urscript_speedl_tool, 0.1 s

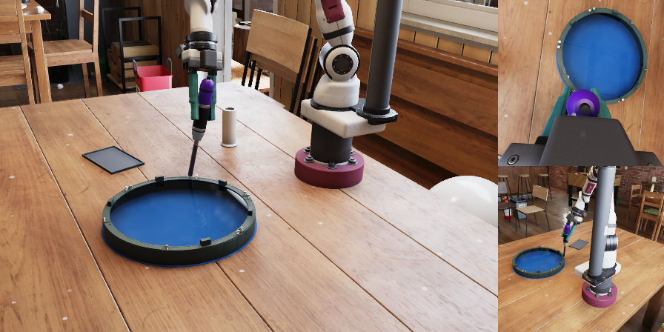R -89 400 1159, 4 91 -41, -85 -18 -50, 30. Camera 585, 1 41 91, 100 -3 0

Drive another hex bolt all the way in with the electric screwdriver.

speedl(in_tool([0.000, 0.000, 0.000, 0.00, 0.00, 0.00]), a=5)
rq_move(255)
